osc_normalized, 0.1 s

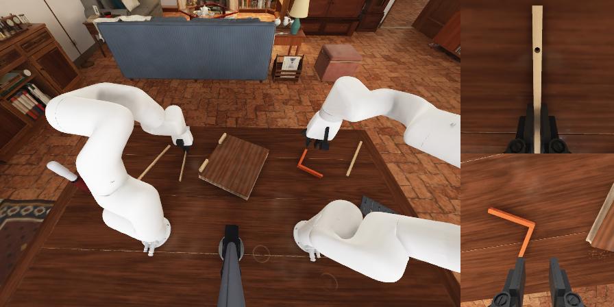R 389 -342 241, 0 0 -100, 18 98 0, 26. L 503 276 29, 0 0 -100, 1 -100 0, 6. Camera -87 2 799, 59 2 -81, 3 -100 0

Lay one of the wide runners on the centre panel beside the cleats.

[0.000, 0.000, 0.000, 0.000, 0.000, 0.000, 0.41, 0.000, 0.000, 0.037, 0.000, 0.000, 0.000, 1.00]
